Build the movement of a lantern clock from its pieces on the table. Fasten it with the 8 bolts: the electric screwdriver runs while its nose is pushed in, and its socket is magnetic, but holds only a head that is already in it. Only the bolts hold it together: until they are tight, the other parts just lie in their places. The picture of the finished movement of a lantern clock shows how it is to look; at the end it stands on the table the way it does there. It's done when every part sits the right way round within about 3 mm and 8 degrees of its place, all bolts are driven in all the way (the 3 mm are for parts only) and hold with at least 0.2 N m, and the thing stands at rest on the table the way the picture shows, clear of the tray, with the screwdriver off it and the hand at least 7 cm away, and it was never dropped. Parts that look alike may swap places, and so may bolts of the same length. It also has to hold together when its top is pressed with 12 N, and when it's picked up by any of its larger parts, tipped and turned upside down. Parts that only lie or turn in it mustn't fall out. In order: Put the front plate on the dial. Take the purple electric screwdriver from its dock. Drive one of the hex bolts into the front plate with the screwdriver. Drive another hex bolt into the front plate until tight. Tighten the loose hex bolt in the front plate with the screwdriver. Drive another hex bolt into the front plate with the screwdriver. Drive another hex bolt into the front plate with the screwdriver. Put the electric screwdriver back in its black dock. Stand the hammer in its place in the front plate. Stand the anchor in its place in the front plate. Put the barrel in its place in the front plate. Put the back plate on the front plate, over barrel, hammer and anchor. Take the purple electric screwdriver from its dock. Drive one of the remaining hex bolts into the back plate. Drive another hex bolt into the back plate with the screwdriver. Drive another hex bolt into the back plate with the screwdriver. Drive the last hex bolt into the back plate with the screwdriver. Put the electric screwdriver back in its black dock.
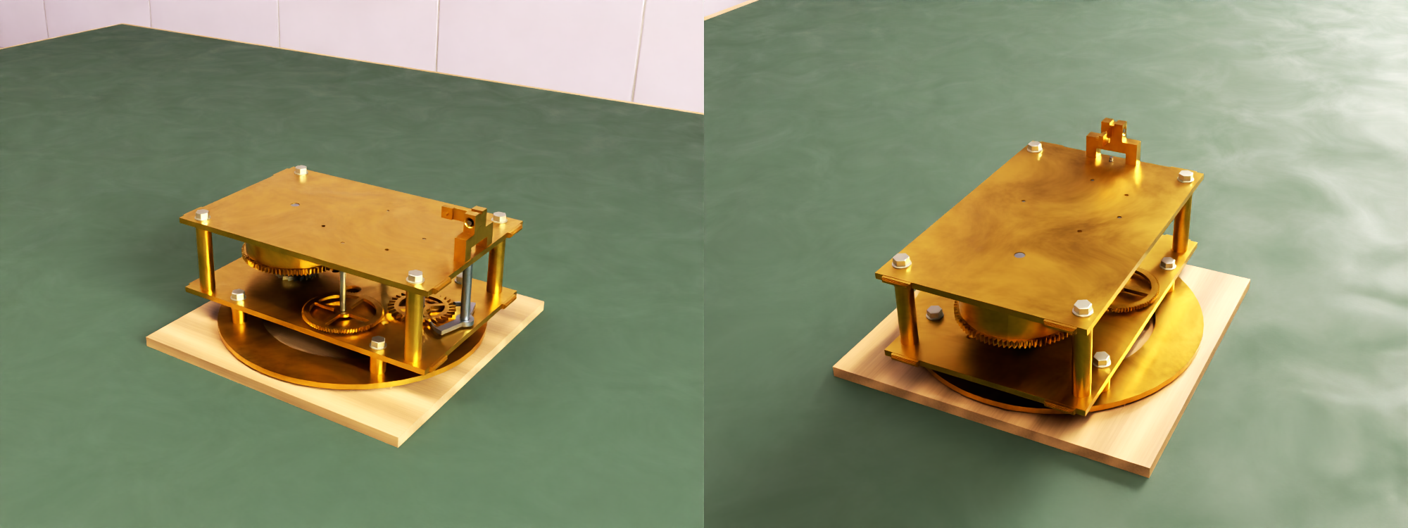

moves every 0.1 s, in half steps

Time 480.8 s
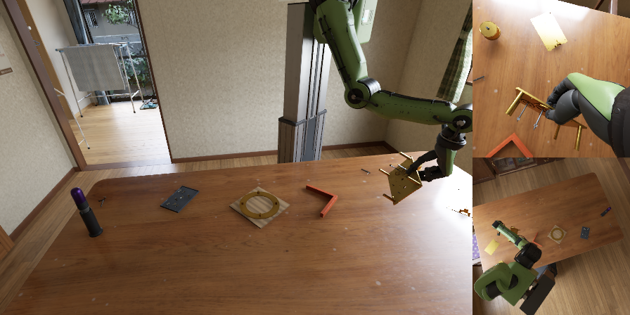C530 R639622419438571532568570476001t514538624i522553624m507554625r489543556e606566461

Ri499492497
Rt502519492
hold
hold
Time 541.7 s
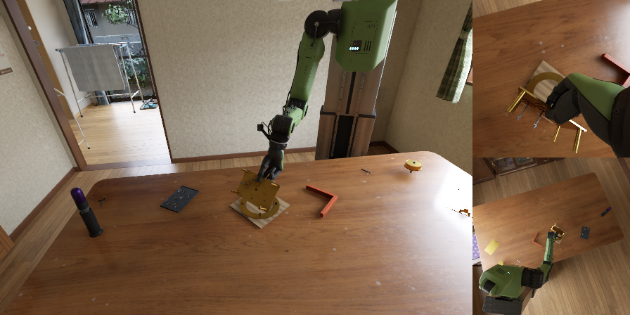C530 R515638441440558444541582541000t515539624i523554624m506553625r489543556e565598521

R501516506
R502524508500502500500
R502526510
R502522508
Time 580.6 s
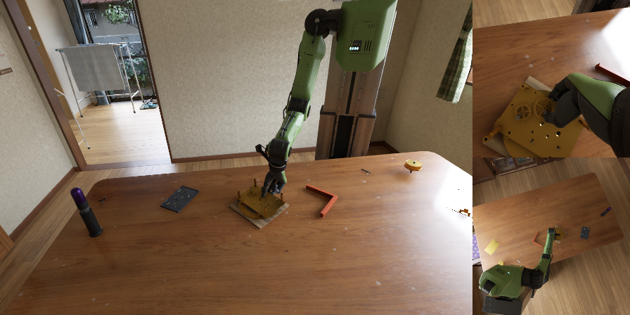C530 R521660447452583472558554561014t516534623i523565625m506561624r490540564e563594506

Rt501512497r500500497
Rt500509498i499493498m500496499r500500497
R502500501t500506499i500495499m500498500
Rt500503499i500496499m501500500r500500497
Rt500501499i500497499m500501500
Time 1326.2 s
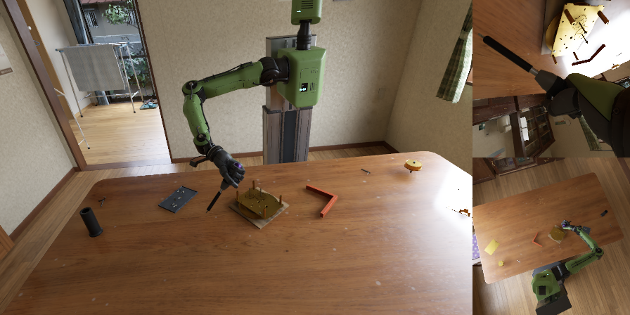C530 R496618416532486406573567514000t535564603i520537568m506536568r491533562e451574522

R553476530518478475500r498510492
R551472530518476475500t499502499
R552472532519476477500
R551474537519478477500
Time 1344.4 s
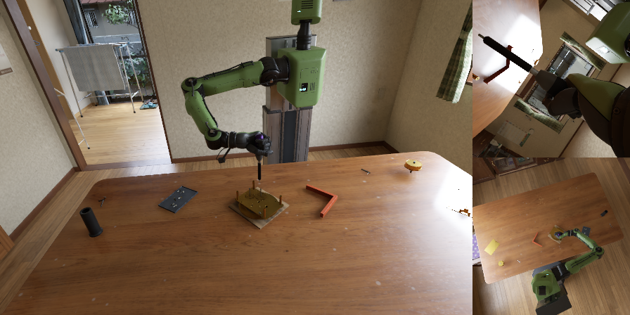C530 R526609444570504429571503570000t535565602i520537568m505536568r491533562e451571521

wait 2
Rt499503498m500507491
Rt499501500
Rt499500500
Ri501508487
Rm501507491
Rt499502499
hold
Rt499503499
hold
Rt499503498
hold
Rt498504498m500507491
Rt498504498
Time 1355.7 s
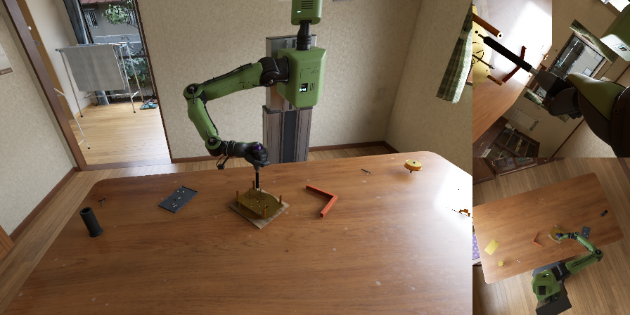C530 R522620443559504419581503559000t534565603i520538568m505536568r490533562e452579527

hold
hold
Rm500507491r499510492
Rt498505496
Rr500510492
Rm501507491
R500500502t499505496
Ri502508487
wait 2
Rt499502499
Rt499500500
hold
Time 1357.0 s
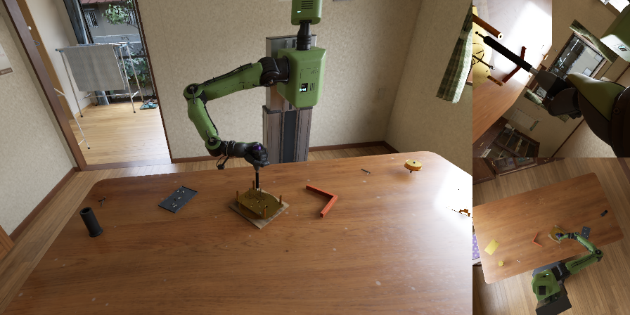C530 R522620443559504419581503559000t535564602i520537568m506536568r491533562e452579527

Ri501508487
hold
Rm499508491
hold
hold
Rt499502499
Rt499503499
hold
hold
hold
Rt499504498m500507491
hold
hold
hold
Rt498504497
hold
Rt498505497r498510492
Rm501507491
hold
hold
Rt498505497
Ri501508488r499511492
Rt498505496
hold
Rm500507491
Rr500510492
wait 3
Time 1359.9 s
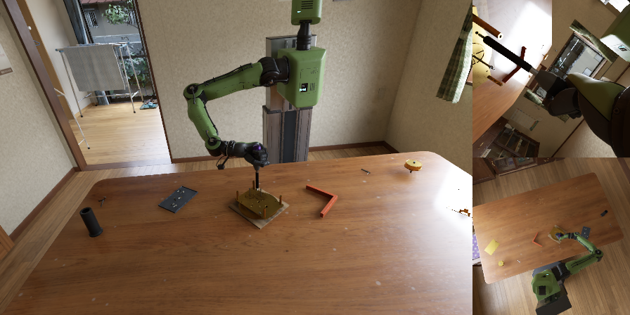C530 R522620443559504419581503559000t534565601i520538568m505536568r491533562e452579527

hold
Rm499507491
hold
hold
Rr499510492
hold
hold
Rt499505498
hold
Rm500507491
hold
hold
hold
Rt498506496m501507490
Ri501508487
hold
Rt498506495
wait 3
Rm500508491
hold
Rt499505497
hold
hold
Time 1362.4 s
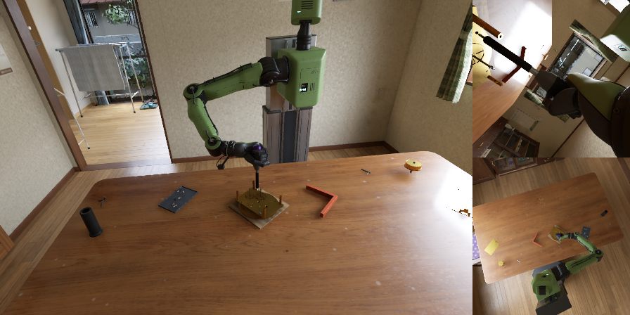C530 R522620443559504419581503559000t535566602i520538568m505536568r491533562e452579527

Rm499507491
hold
Rr498510492
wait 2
R500502500t498504497r499510492
R500508500
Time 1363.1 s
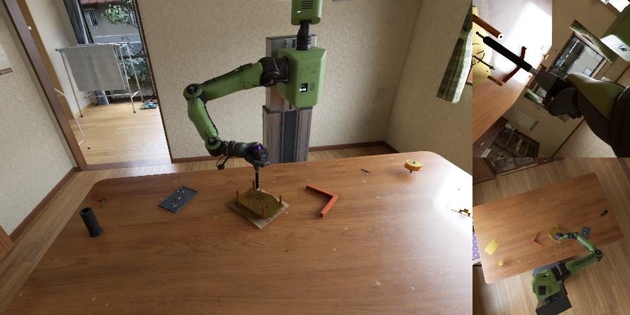C530 R522621443559504419581503559000t534565602i520538568m505536568r490533562e452579527

R500512500m500507491
R502512500
R500498500
Ri502508487m501507491r500510492
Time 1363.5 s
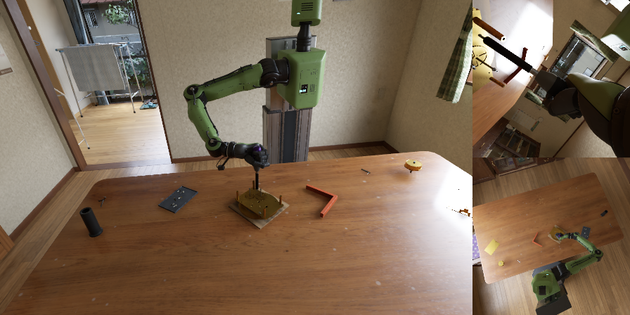C530 R522621443559505419581504559000t534565601i520538568m505536568r490533562e452580526

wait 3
Rt500501499
Rt500501500
hold
Rt499501500
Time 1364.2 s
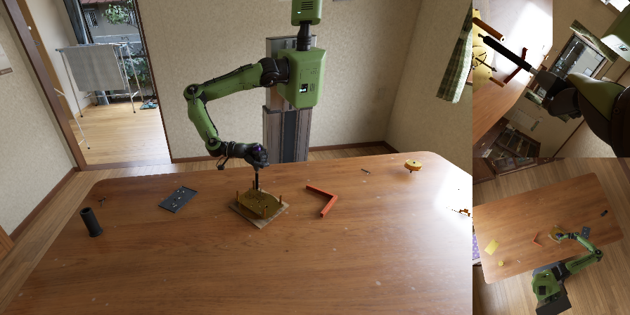C530 R522622443559505419581503559000t535564602i520537568m506536568r491533562e452579527

hold
Rt499502499
hold
Rt498503498
Rm500507491
Ri501508487
hold
Rt499502499
hold
Rm499507490
hold
Rt499503499
Rt499503498
hold
Rt499504498
Rt499504498i501509488r499510491
Rm500508491
hold
Rt499504497
hold
Rr499510492
Rm501508491
hold
Rt498504497
hold
hold
hold
Rt499504498
hold
Rm500507491
hold
hold
hold
Rt498505497
hold
Rm499507491
hold
hold
hold
Ri501508487
Rt499505497
Rm500507491
hold
hold
hold
Rm501507491
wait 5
Ri502508487
hold
hold
hold
Rt499502499m500507491
Rt499501499
hold
Rt499501499
Rm499507491
hold
Rt499502499i501508487
Rt499503499
R500502500
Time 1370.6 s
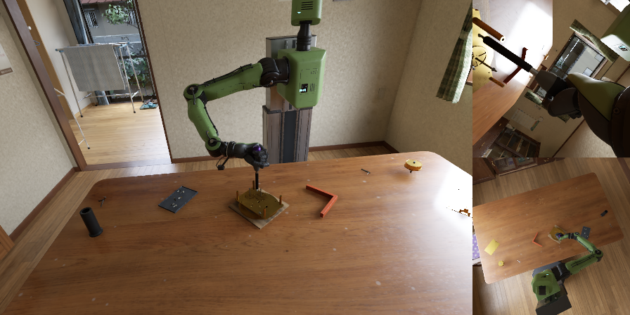C530 R522622443559504419581503559000t535564603i520537568m505536568r491533562e452579527

R500502500498502500500
Rt499503498
R502502500t499504498m500507490
R502502500500502498500t499504497
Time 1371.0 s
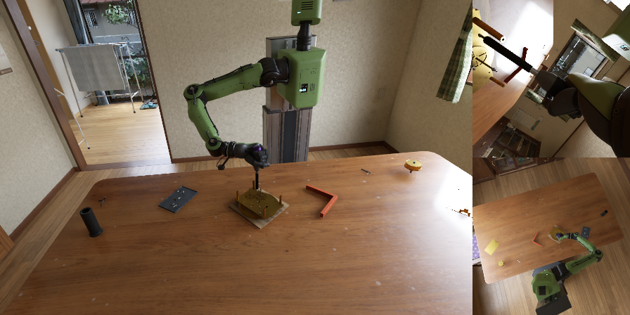C530 R522622443558505418581504558000t535564603i520537568m505536568r491533562e452580527

R502502500i501508488
R502500500t498504497m501508491
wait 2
Rt499504497
hold
R498500500
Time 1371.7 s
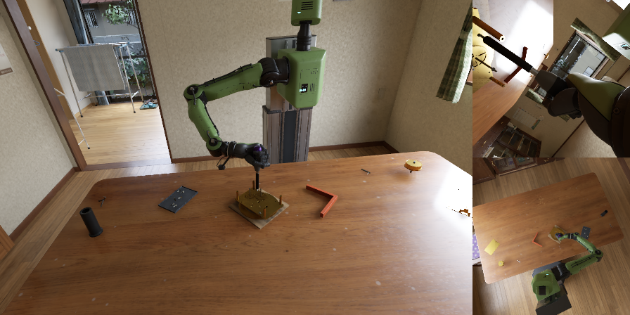C530 R522622443557505418582503557000t535565602i520537568m506536568r491533562e452580527

Rt498504498
hold
Rt498505498r500511492
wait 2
Rm500507491
R500502502
hold
R500506502t499505496r499510492
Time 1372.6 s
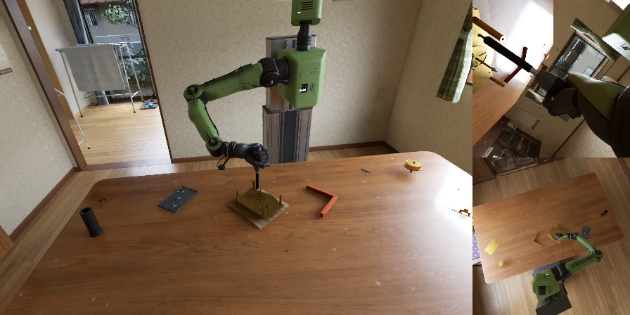C530 R522622443557505418582503558000t534565603i520538568m506536568r491534562e452580527

R500508500
hold
R500502500
hold
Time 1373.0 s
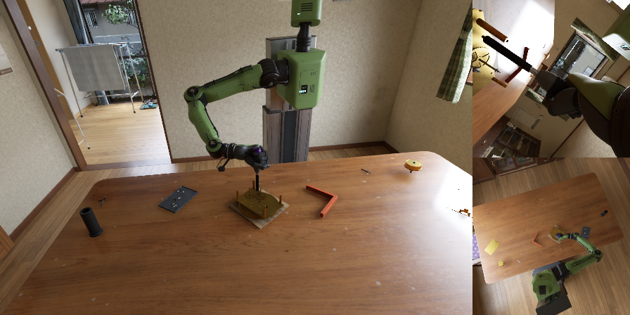C530 R522623443557504418582503557000t535565602i520538568m506536568r491533562e452581527

Rm499507491
hold
Rr499510492
Rt498505497
hold
hold
Rm500507491
hold
hold
hold
hold
Rm501507491
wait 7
Rm500507490
hold
hold
hold
hold
Rm499507491
Rr498510491
hold
hold
hold
hold
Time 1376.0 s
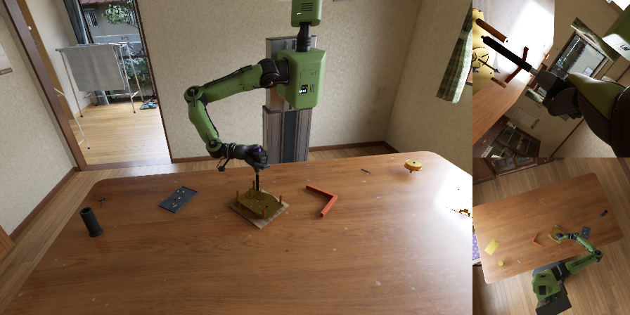C530 R522623443557503418582503557000t534565602i520537568m505536568r490533562e452582527

Rm500508491r499510492
hold
Rr500510492
hold
Rm501507491
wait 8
Rm500507491
hold
hold
hold
Ri502508488m499507491
hold
hold
Rt499503498
Rt500501500
hold
Rt499501500
Rm500507491
Rt499502498i501508488
hold
Rt499503498
hold
Rt498503498
Rm501507490
hold
Rt498503498
hold
Rt499504498
hold
Ri501508488
Rm500508491r499510492
hold
Rt498504498
hold
Rm499507491
hold
Rt498505497
hold
hold
Rt499505497
hold
Rm500507491
hold
hold
hold
Rm501507491
Rt498505496
hold
hold
hold
Rt499505497
hold
hold
Ri501508487m500507491
hold
hold
hold
Rm499507490
Rt498505497
R500502502
hold
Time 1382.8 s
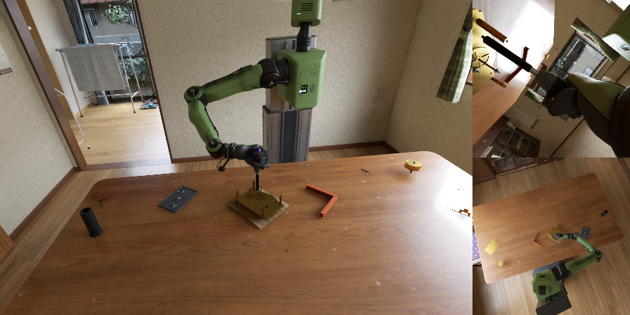C530 R522623443557503418582503557000t534565602i520537568m505536568r491533562e452582528

R500502500500502500500
R501504498
R501504498500504500500
Rm500508491r499510491
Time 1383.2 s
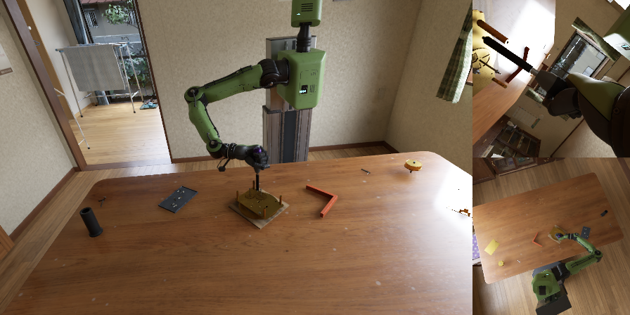C530 R522624443556504417583503556000t534565602i520537568m505536568r491533562e452582528

R500504498
R500504498500502500500
R498504499m501507491
R498504500498502499500
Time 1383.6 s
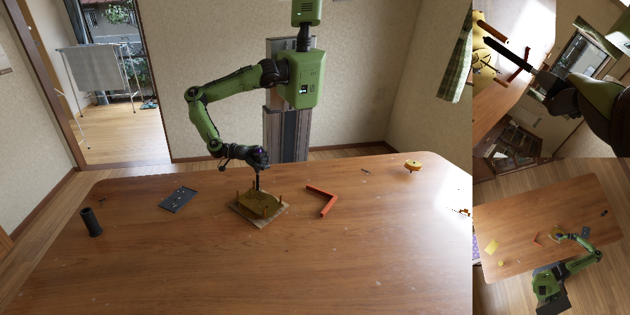C530 R522624443555505417583504556000t534565602i520537568m505536568r490533562e452582528

hold
R499504502
hold
R498504500500502498500
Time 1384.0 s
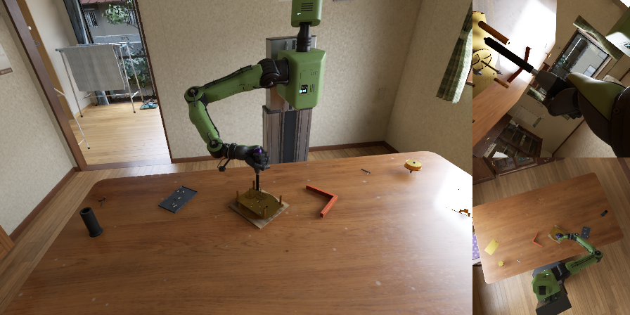C530 R522624443555504417583504555000t534565602i520537568m506536568r490533562e452582528

hold
R498504500
R498504500498502499500
hold
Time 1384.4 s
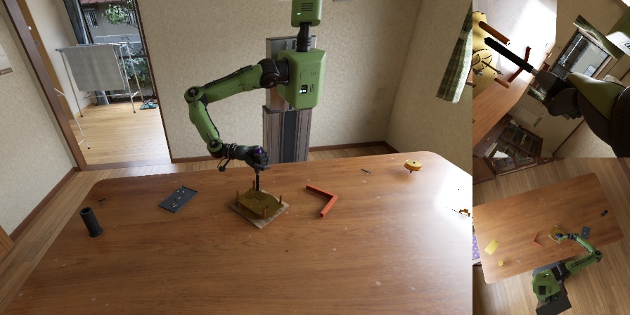C530 R522624443555504416584504555000t534565602i520537568m506536568r490533562e452582528

R498504500
R498506500r499510492
hold
R498504500500502498500t499506497
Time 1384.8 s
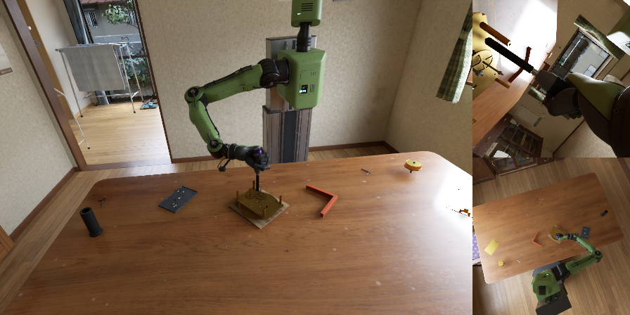C530 R522625443554505416584504555000t534565602i520537568m506536568r490533562e452583528

hold
R498504500
R498506500498502499500m500507491
hold
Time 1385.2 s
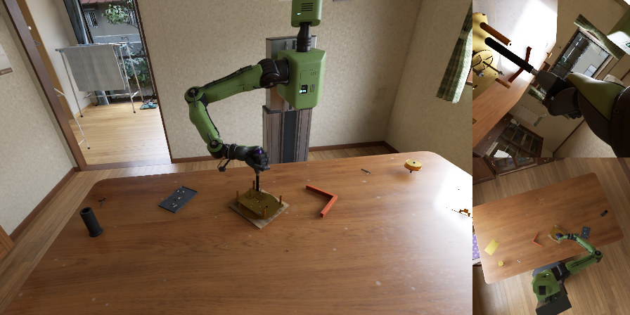C530 R522625443554505416584504554000t535565603i520538568m506536568r490533562e452583528

Rt499506495
R498504500500502498500i502508487
hold
R498504500
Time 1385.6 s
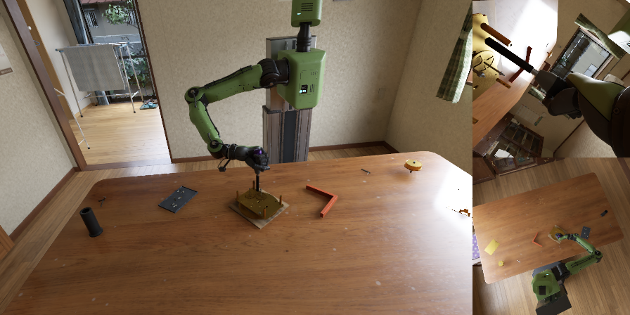C530 R522625443554505416584504554000t535566601i520538568m506536568r490533562e452583528

Rt498505496
R498504500
hold
R498506500498504499500t498504498
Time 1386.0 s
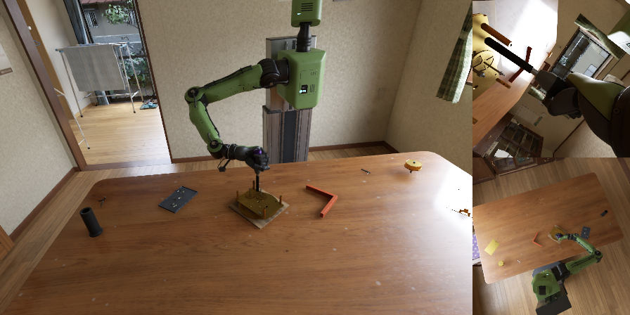C530 R522625443554504416584504554000t535566601i520538568m506536568r490533562e452583528

Rt499502499
Rt499502500
R498504499500502498500r500510491
hold
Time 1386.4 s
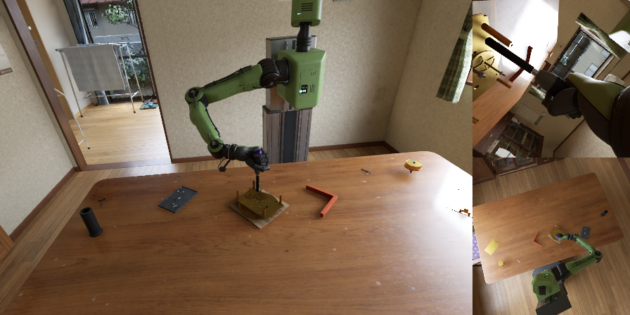C530 R522626443553505415585504553000t535565603i520537568m506536568r491533562e452583529

R498504500
R498506500
Rt498504497
hold
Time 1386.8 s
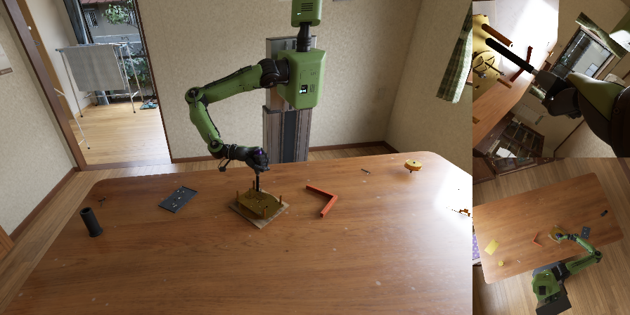C530 R522626443553505415585504553000t535564603i520537568m506536568r491533562e452583529

R498506500497504497500i501508487
R496506501
R496508501
Rm500507490
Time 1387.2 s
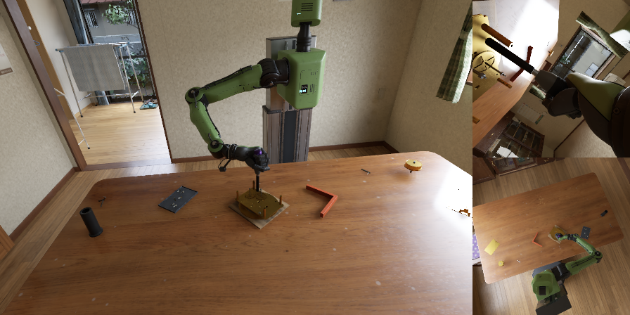C530 R522626443552505415585504552000t534565602i520537568m505536568r491533562e452584529

hold
Rt498504497
R494508501497502497500r499510492
hold
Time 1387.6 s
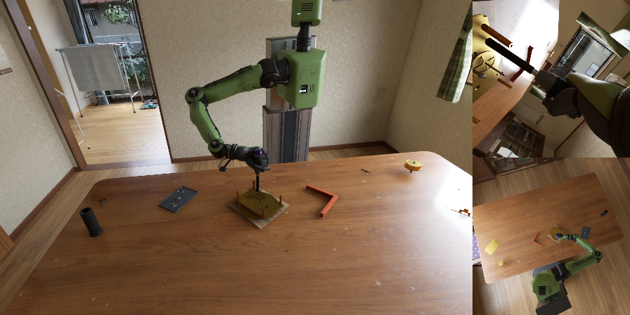C530 R522626443552505415585504552000t534565602i520537568m505536568r491533562e452583529

Rt499504497
hold
hold
hold
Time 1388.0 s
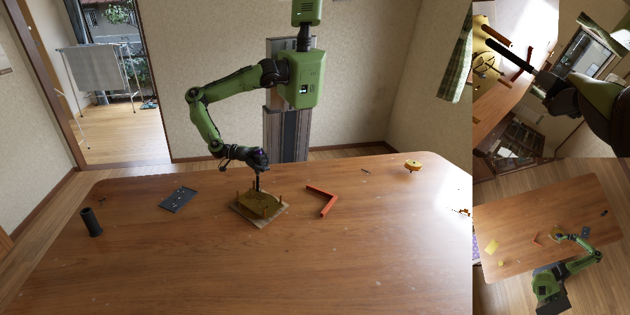C530 R522626443552505415585504552000t534565601i520537568m505536568r491533562e452583529

hold
Rt499504498
hold
hold
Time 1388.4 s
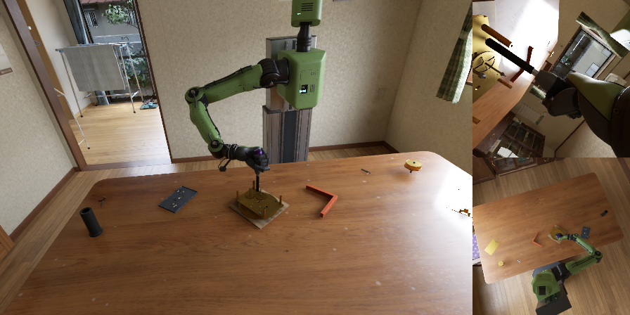C530 R522626443552505415585504552000t534565602i520537568m505536568r491533562e452583529

hold
hold
Rt499505498m500508491
hold
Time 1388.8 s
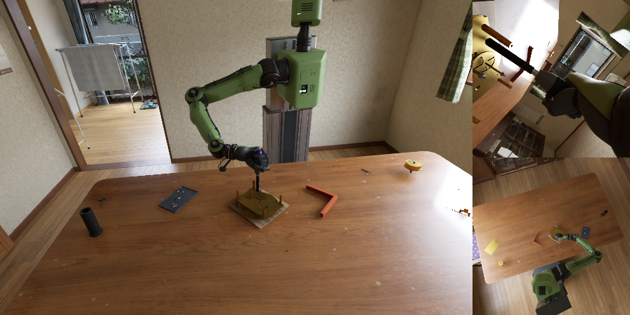C530 R522626443552505415585504552000t535565602i520537568m505536568r491533562e452583529

hold
hold
R496506501t498505496
R496504501497500497500
